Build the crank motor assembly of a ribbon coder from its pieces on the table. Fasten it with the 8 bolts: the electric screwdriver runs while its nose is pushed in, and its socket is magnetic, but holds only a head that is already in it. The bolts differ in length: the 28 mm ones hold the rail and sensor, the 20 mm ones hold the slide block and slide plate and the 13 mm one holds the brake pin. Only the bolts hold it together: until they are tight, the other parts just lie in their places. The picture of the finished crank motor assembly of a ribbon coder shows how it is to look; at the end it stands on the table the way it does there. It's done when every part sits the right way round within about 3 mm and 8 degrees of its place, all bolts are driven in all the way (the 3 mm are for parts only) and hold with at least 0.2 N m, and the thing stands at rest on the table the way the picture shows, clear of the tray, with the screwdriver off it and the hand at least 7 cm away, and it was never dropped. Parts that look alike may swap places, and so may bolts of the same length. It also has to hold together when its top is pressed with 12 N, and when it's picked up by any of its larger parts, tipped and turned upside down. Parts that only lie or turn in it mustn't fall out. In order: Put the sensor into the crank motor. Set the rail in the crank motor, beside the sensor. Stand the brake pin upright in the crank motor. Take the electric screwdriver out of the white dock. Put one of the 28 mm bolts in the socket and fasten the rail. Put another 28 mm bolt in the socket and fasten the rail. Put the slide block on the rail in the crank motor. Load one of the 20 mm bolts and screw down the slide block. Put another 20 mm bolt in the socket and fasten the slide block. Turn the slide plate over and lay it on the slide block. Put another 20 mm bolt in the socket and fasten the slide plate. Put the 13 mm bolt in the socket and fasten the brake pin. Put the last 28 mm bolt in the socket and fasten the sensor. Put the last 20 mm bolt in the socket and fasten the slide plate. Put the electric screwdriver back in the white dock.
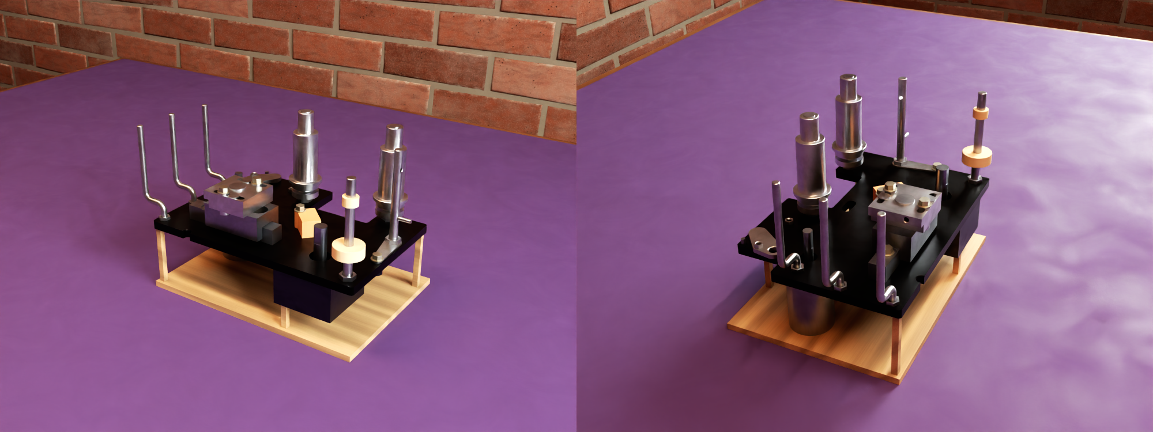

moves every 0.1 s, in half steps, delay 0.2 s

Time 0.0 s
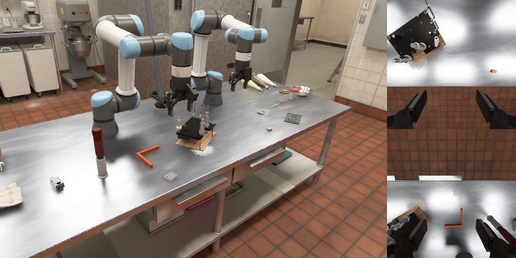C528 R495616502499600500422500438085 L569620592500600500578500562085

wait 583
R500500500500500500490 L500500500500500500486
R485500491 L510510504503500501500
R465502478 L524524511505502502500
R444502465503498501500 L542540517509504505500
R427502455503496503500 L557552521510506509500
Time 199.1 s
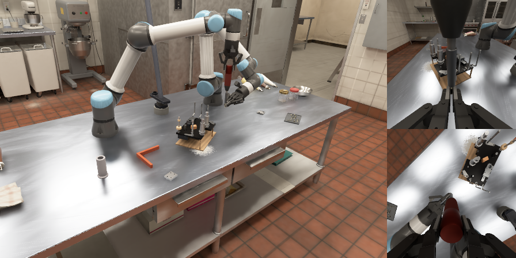C528 R558602629500600502400500509036 L560657631428539443438499578004

R498496501500536500500
R498496501500524500500
R499498498
hold
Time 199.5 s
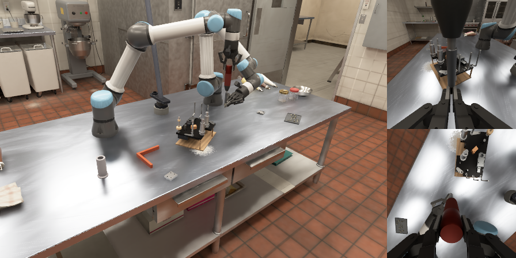C528 R558602629500600501407500536036 L560657631428539443438499578004

R500500500500500500500
R500500500
hold
hold
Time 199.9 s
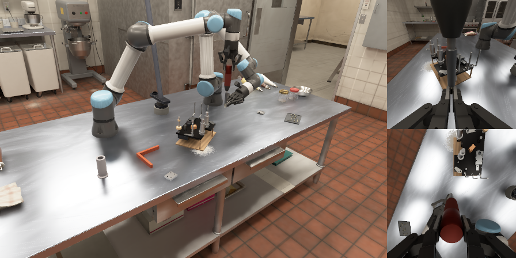C528 R558602629500600502407500538036 L560657631428539443438499578004

hold
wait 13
L500500500500500500514
L500500500500500500512
L500500500
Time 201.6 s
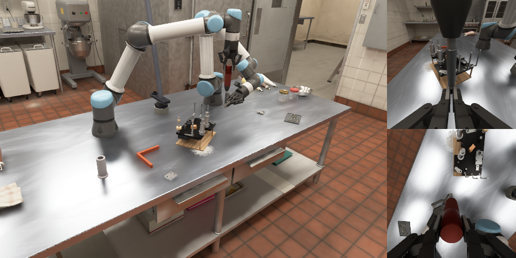C528 R558602629500600502407500538036 L560657631428539443438499578004

hold
hold
hold
hold
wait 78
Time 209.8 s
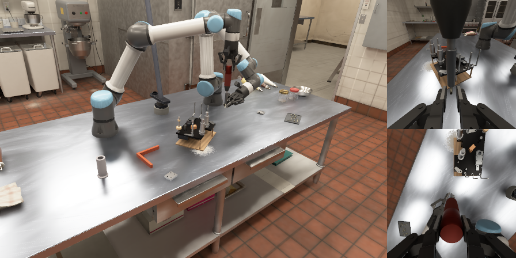C528 R558602629500600501407500538036 L560657631428539443438499578018

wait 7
R497498497 L503500503
R490498481 L519496514
R481496460 L536492524497502499516
R472496438 L544494527496510495500
R463496422 L546500526492518492500
R452498418 L548504521489524489500
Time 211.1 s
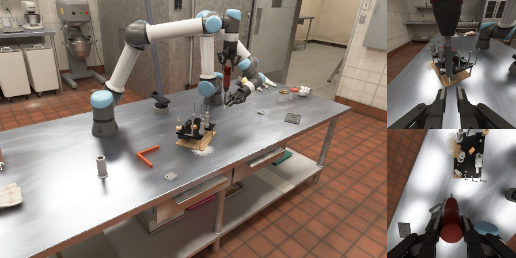C528 R555602623501600502407500538036 L565656635428539443439501579035

R441498423 L549506518488528488500
R423500441 L547508515487532486500
R412500466 L549508512486532487500
R404502495 L549510512486532487500
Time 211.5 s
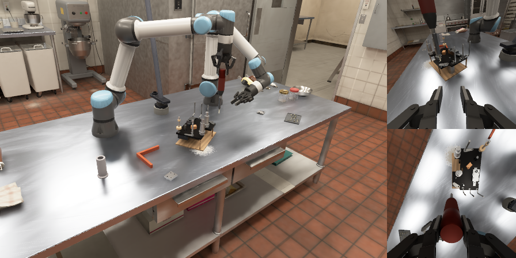C528 R543603606501600502407500538036 L576657639422541454454513588034

R406500518 L549512514487532486500
R417498529 L547510515487530486500
R431500527 L547510515486530487500
R450508519 L546510515486530487500
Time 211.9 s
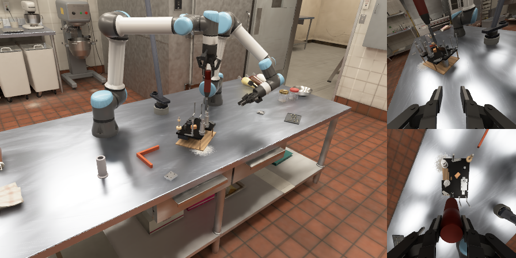C528 R525604605501600502407500538036 L585659642417545466475524594034

R463514511 L546510515487532484500
R476520506 L548512516487532484500
R488522503 L550512516487530486500
R494516502 L549512514487530486500
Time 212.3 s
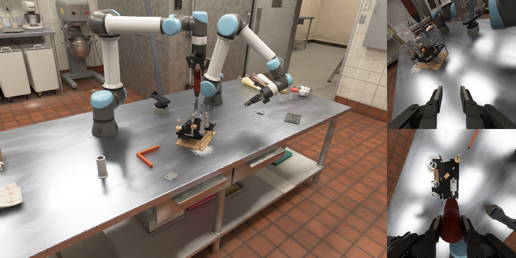C528 R512607609501600501407500538036 L597661646417552482504538593034

R496506502 L549510514487530486500
R498504501 L549510514486530487500
R500504500 L549510514486530487500
R500502500 L547510513487530484500
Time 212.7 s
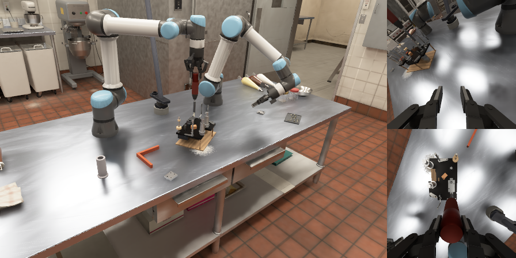C528 R511610609501600502407500538036 L608663649420560495528545585034

R500500500 L547510515487530484500
L547510515487530486500
L547512515487530486500
L549512514485530485500
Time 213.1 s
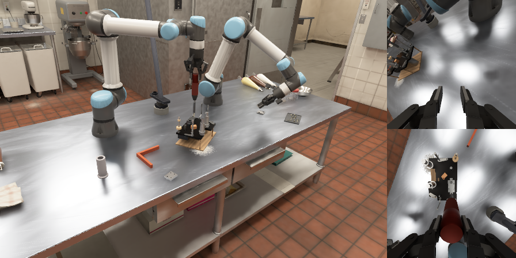C528 R511611609500600502407500538036 L619666652427568505551550570034

L549510514485530485500
L549510514487530484500
L549510512487530484500
L550510511487530486500
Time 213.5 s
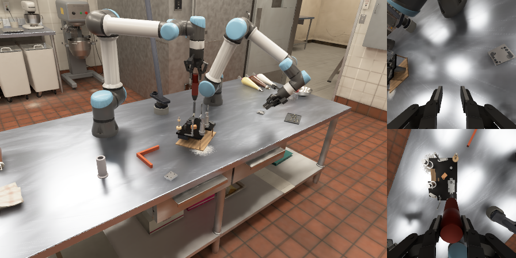C528 R511611609500600502407500538036 L630668655437576513570550551034

L549510512487530486500
L548512516487530484500
L551512517487530484500
L550510516487530484500
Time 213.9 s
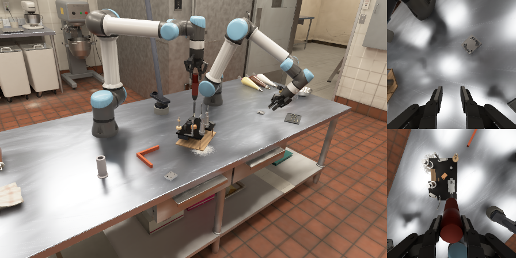C528 R511611609500600502407500538036 L641670658448584518584546528034

L549510514485530485500
L549510514485530485500
L552510515487530484500
L549508512487530484500
